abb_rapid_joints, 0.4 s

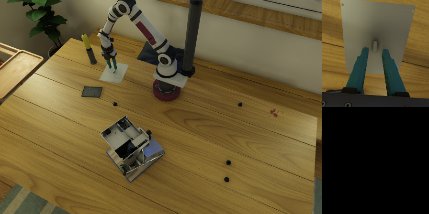R joints 90 37 111 -10 38 -110, 1 -377 50, 0 1 -100, -18 98 1, 26. Camera 768 315 1054, -51 -23 -83, -41 91 -1
MoveAbsJ [90.1,36.6,110.8,-10.2,37.9,-110.0], vmax, fine, tool0;
g_MoveTo 25.9;

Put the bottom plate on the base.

MoveAbsJ [90.2,38.7,110.6,-9.6,35.7,-110.0], vmax, fine, tool0;
